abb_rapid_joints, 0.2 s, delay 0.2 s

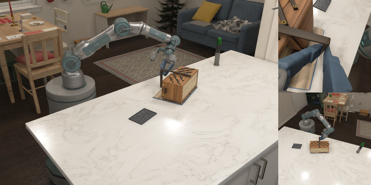R joints -32 53 62 -30 95 -43, 602 213 863, -12 -66 -75, -99 17 0, 9. Torso joints 34. Base. Camera 1123 -1502 1674, -33 82 -47, 93 37 -1
MoveAbsJ [-32.1,52.9,62.1,-29.6,94.8,-42.6], vmax, fine, tool0;
g_MoveTo 9.4;
Set_torso [34.2];
Set_base [0.0,0.0,0.0];

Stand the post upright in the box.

MoveAbsJ [-32.2,53.0,63.0,-29.8,93.8,-40.9], vmax, fine, tool0;
g_MoveTo 0.3;
